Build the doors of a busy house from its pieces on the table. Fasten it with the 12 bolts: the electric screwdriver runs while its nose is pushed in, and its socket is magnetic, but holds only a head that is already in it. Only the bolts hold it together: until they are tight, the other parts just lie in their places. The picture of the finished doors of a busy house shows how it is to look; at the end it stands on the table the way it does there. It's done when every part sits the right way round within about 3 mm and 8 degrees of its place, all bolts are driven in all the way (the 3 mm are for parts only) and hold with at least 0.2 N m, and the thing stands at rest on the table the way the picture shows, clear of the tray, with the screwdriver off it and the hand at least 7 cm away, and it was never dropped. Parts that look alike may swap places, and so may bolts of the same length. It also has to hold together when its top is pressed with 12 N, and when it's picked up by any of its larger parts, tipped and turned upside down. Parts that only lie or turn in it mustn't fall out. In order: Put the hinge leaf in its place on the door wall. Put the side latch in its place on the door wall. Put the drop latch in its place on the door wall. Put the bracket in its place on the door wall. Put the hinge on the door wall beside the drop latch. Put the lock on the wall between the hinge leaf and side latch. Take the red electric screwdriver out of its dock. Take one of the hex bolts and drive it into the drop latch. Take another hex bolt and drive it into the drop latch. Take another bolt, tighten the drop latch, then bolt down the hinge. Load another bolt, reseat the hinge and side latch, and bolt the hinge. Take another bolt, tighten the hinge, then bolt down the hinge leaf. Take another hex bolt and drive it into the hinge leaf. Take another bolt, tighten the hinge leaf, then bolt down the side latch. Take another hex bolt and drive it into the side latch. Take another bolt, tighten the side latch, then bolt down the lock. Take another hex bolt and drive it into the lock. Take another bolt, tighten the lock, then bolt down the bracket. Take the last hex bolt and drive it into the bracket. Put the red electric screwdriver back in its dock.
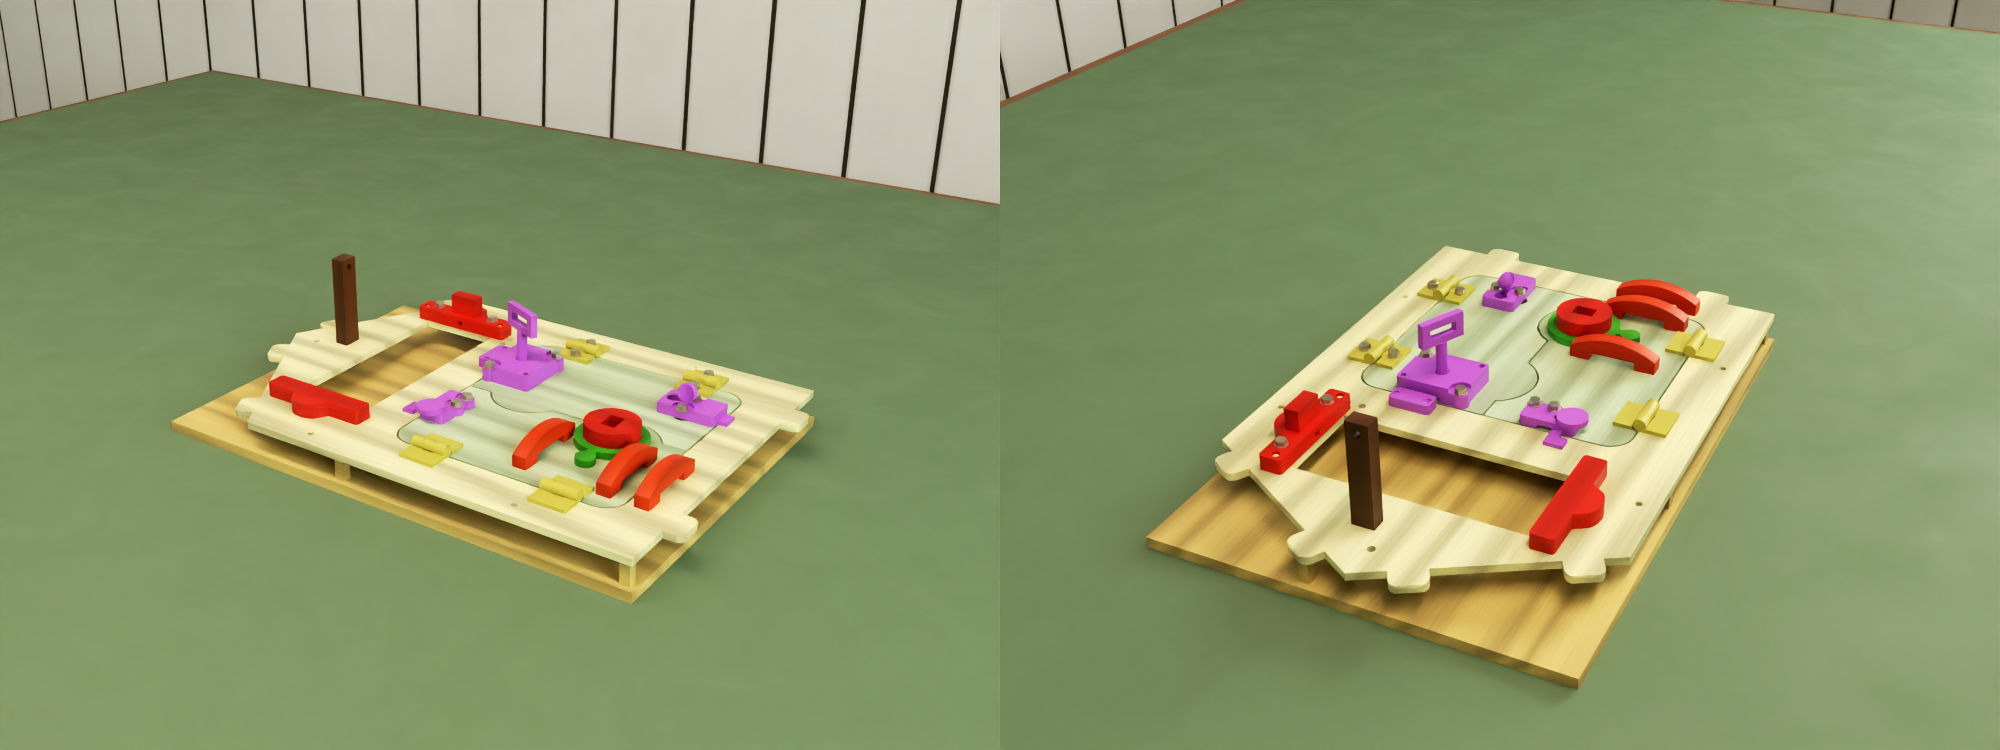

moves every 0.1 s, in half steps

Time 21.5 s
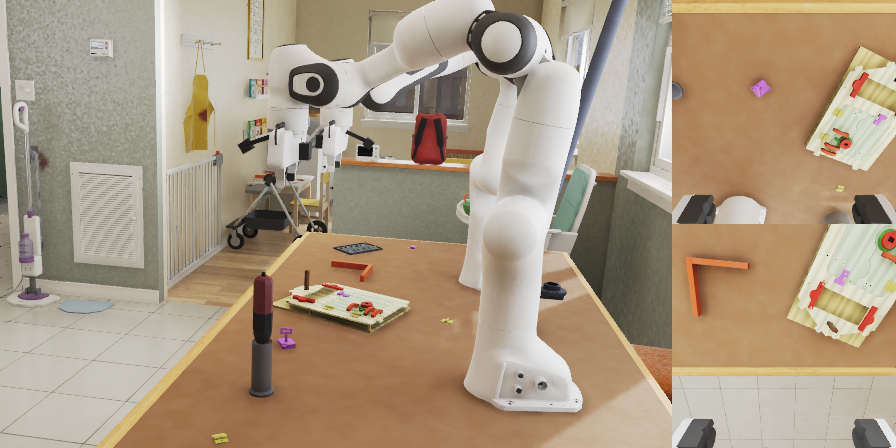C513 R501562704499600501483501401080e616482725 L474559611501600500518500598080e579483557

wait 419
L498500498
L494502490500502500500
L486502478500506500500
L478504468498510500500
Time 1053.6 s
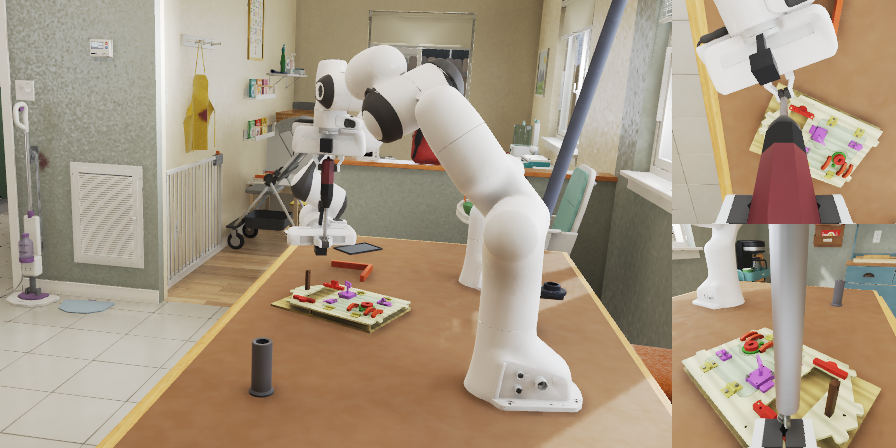C513 R498617702518510402402500482002e562517766 L497564703499600502598501482035e538510589

L502508498
L502506498
L500504498
L500500498
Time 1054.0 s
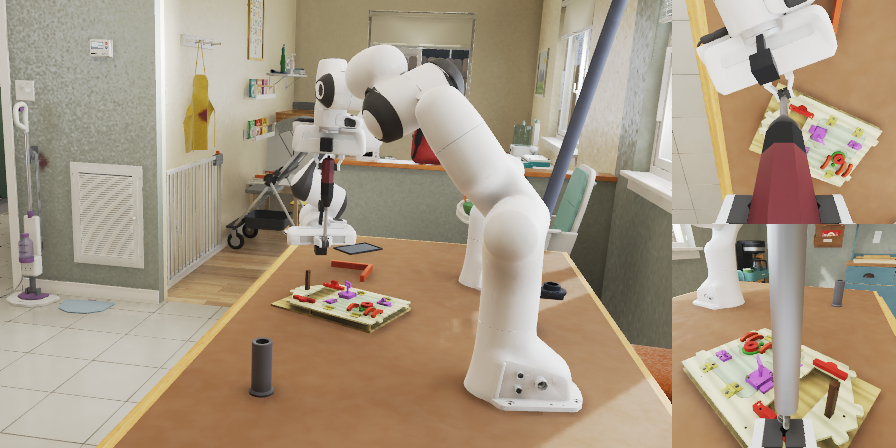C513 R498616702518510402402500482002e562517766 L497563702499600502598501482035e539509589

L502498498
L502494500
L500488502
L500484504
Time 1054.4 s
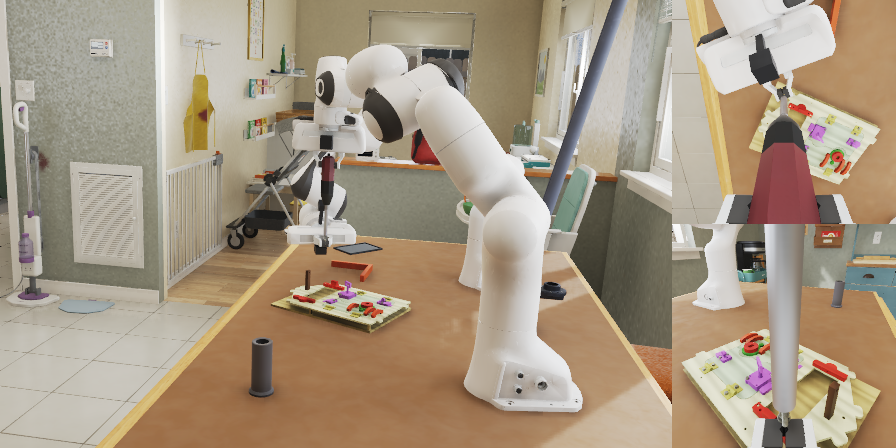C513 R498616702518510402402500482002e562517766 L497561703500600501598500482035e539510589

R500500502 L500480504
R500502500 L500486502
L500492502
hold
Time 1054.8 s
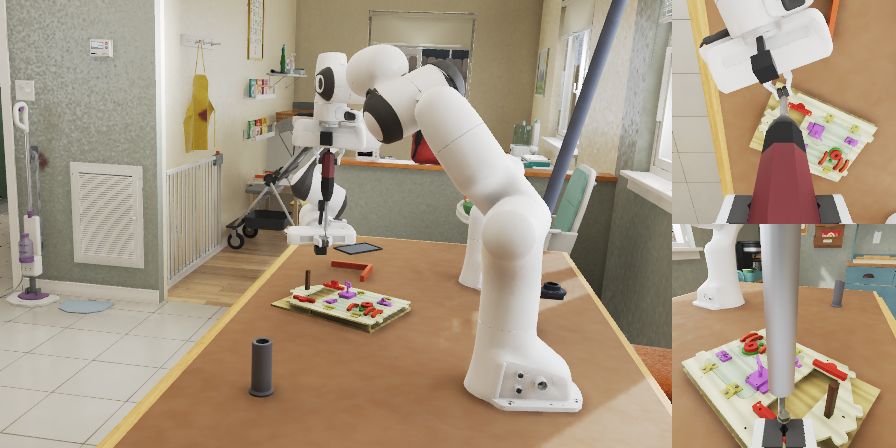C513 R498616702518510402402500482002e562517766 L497559703500600501598500482035e539510590

hold
hold
hold
hold
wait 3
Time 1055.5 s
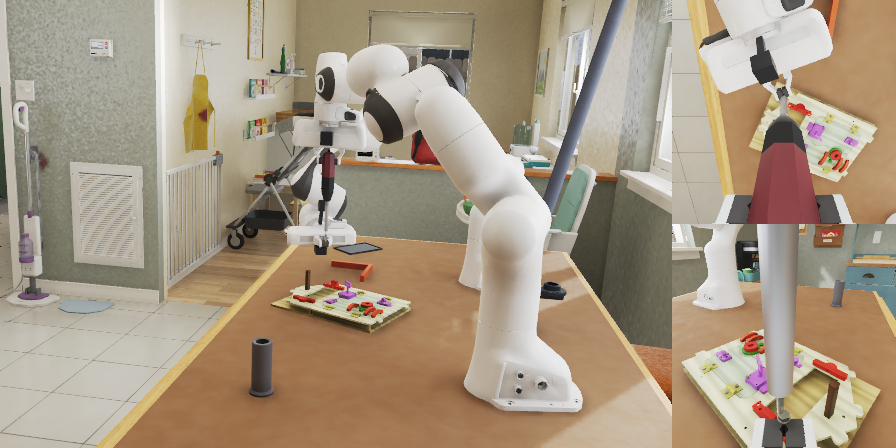C513 R498616702518510402402500482002e562517766 L497559703500600501598500482035e539510591

hold
hold
hold
hold
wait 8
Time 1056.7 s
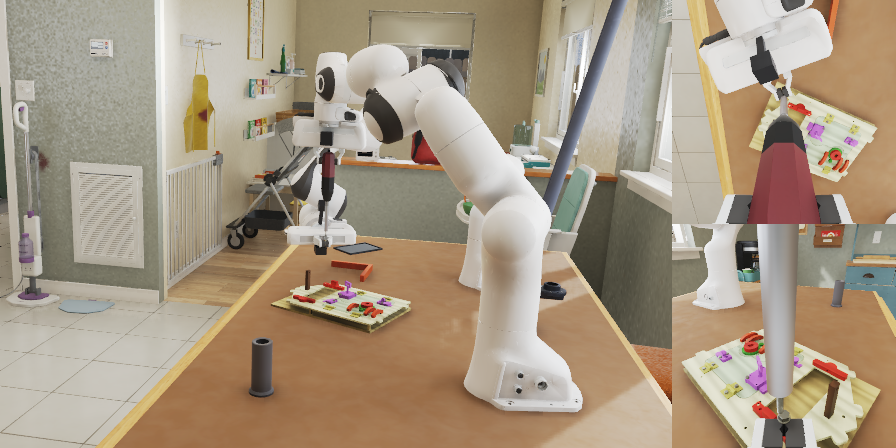C513 R498616702518510402402500482002e562517766 L497559703500600501598500482035e539510591

hold
hold
hold
hold
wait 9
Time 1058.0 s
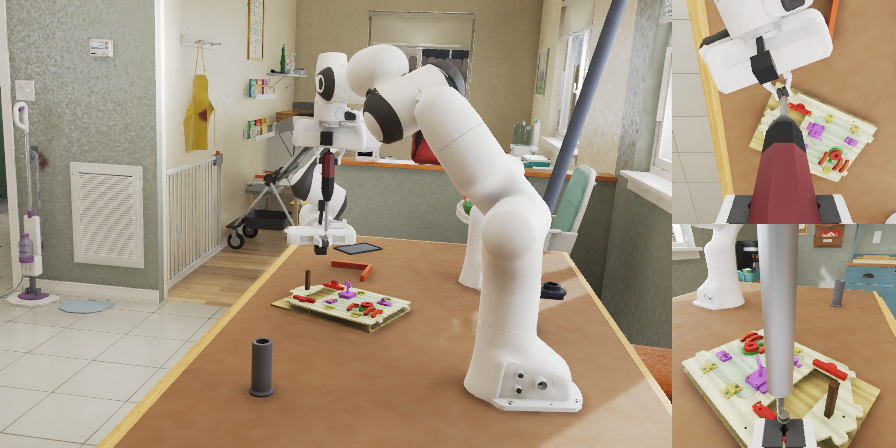C513 R498616702518510402402500482002e562517766 L498559703500600501598500482035e539510591

hold
hold
hold
hold
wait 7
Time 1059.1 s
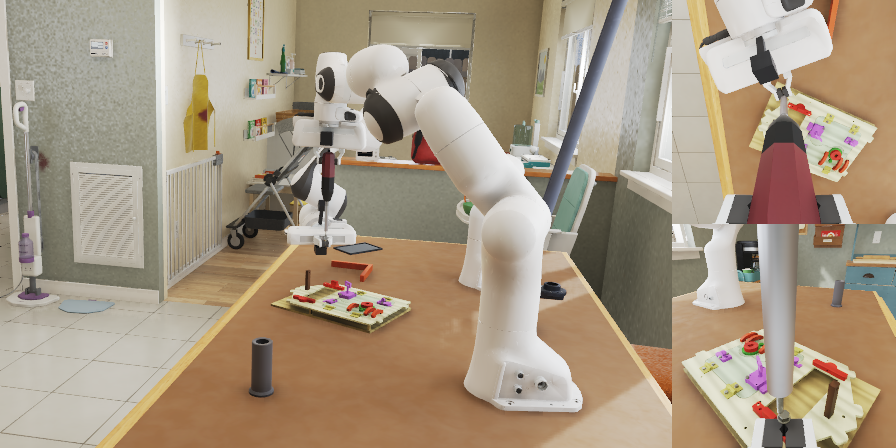C513 R498616702518510402402500482002e562517766 L497559703500600501598500482035e539510591

L498506494
L498514490
L498518492
L500514496
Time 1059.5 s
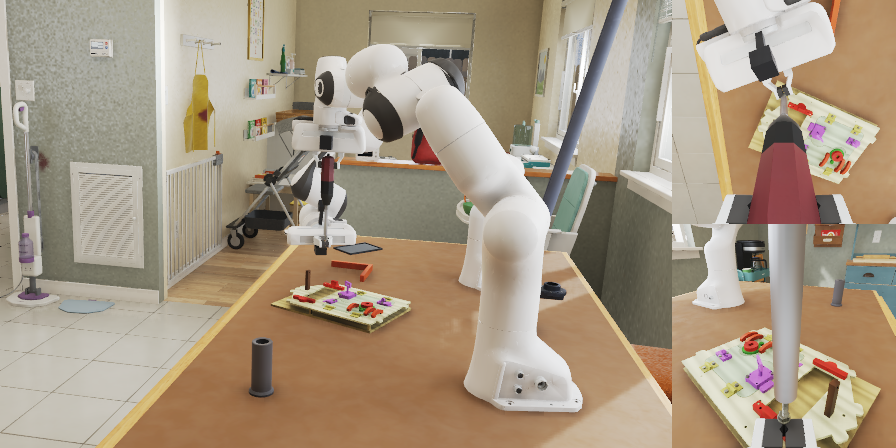C513 R498617702518510402402500482002e562517766 L497562702500600501598500482035e539509589

R500496500 L500512498
L500512498
L500512498
L500514500
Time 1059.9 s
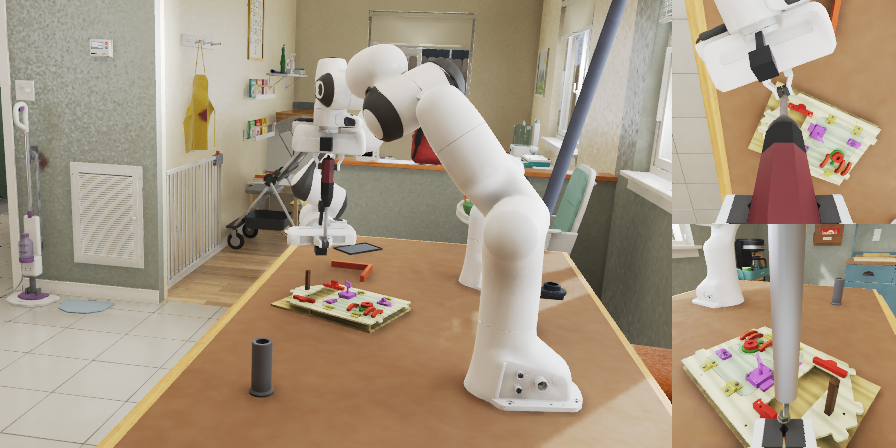C513 R498617702518511402402500482002e562517766 L497563702500600501598501482035e539509588

L500514500
hold
L500516498
L500518496
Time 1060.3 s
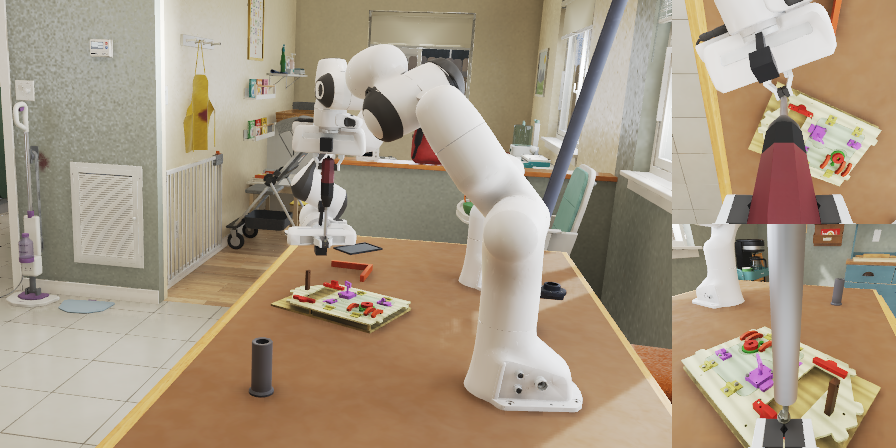C513 R498617702518511402402500482001e562517766 L497563702500600502598501482035e539509589

L500520496
R500494500 L498520498
L498522498
L500526498e488510498
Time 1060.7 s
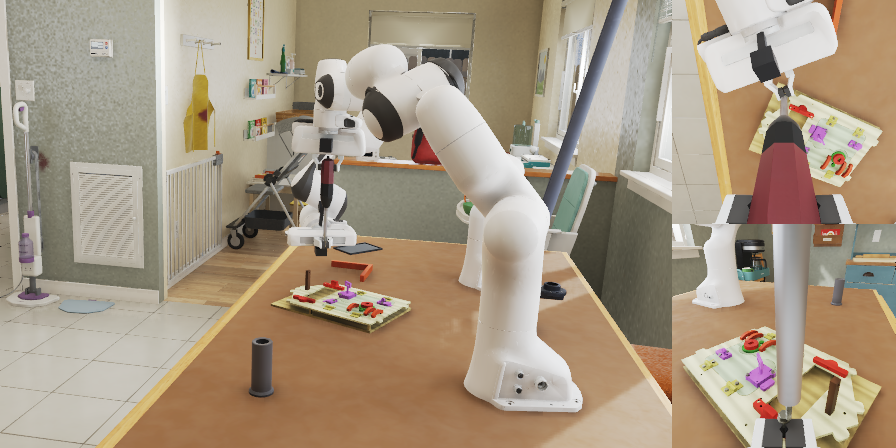C513 R498617702518510402402500482002e561517766 L497563702499600502598501482035e539509588

L500526496
L500522496
L500524498
L500526498
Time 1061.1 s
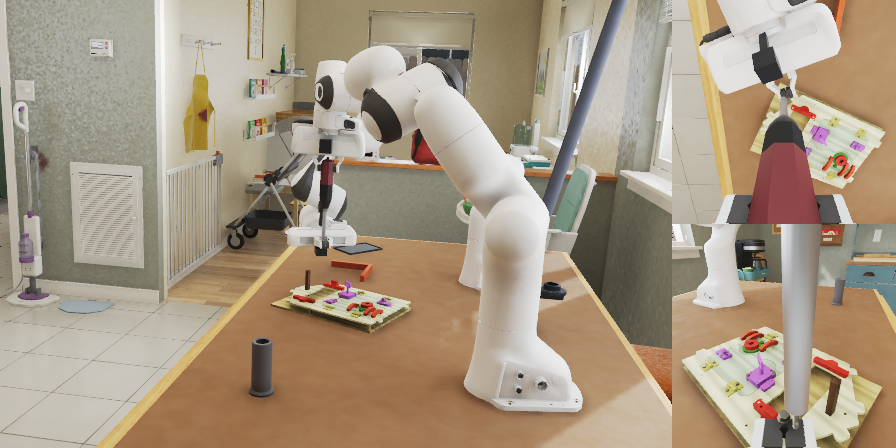C513 R498617702518510402402500482002e561517766 L497564702498600502598502482034e538510588

L502528496
hold
R500502500500500500500 L500500500500500500500
hold
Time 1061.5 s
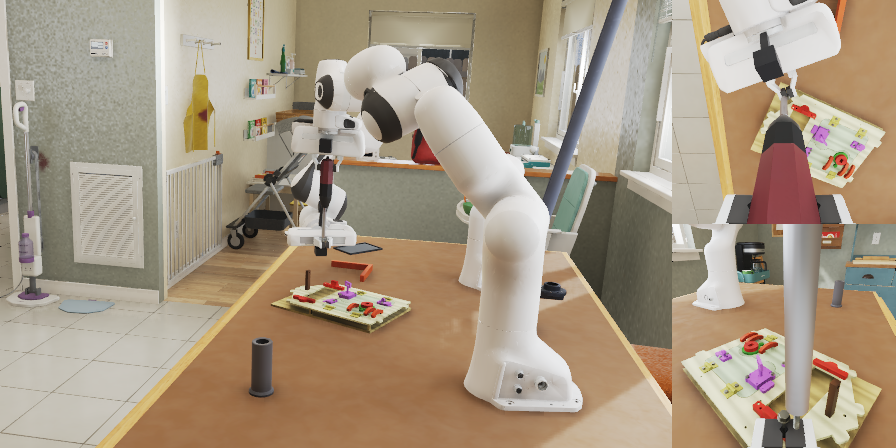C513 R498617702518509402402500482002e561518766 L497563702498600502598502482035e538510588

L500502500
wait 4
L500502500
hold
hold
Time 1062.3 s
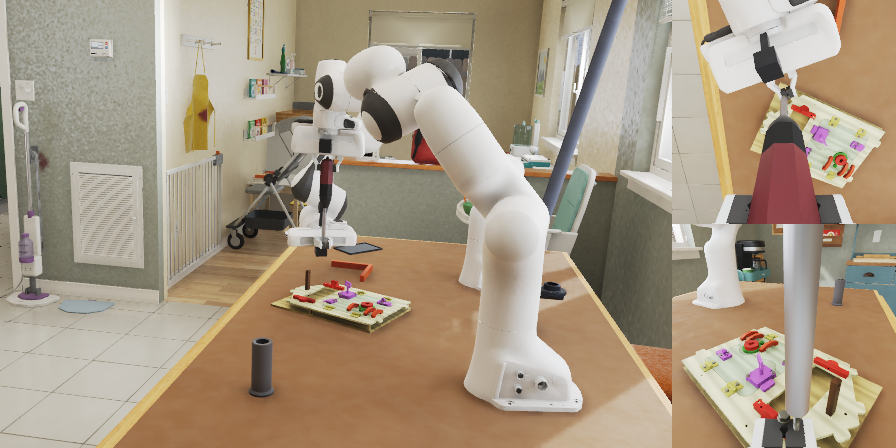C513 R498617702518510402402500482002e561518766 L497564702499600502598502482035e538510588

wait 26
L500498500
L500496500
L500494500
L500492500
L500490500
